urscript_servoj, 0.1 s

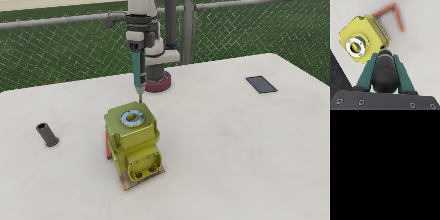R joints 12 8 104 -25 69 -93, 371 -102 268, 14 -12 -98, -89 41 -18, 35. Camera 866 -125 561, -74 15 -65, 22 97 -4
servoj([0.2080, 0.1441, 1.8080, -0.4429, 1.2036, -1.6278])
rq_move(144)

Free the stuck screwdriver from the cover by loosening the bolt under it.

servoj([0.2102, 0.1227, 1.8438, -0.4301, 1.1217, -1.5905])
rq_move(175)
